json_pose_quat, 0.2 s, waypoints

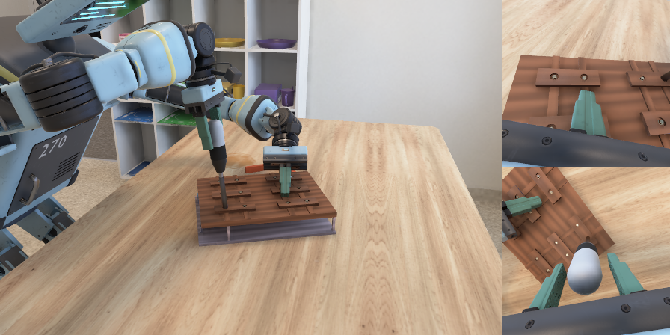R 528 -49 988, 18 -2 -98, -4 -100 1, 60. L 673 46 835, 16 -81 -57, -98 -18 -2, 0. Base. Camera 837 -894 1286, -24 90 -38, 97 25 -1
{"right": {"position": [0.528, -0.049, 0.988], "rotation": [0.008, 0.996, -0.020, 0.092], "gripper": 0.060}, "left": {"position": [0.673, 0.046, 0.835], "rotation": [0.291, 0.678, -0.570, 0.362], "gripper": 0.000}, "base": [0.000, 0.000, 0.000]}

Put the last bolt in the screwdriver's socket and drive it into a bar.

{"right": {"position": [0.535, -0.050, 0.981], "rotation": [0.006, 0.996, -0.062, 0.069]}, "left": {"position": [0.672, 0.047, 0.814], "rotation": [0.285, 0.686, -0.574, 0.344]}}
